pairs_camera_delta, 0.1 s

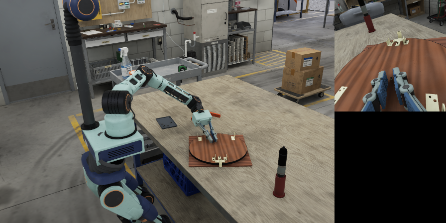R 239 142 1677, 30 69 -66, -95 18 -25, 14. Base. Camera 1635, -6 -91 -41

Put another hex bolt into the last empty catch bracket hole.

rotation rx=+0.1 ry=+0.0 rz=+0.0 grip=-14 | base forward=+0 left=+0 turn_left=+0.0
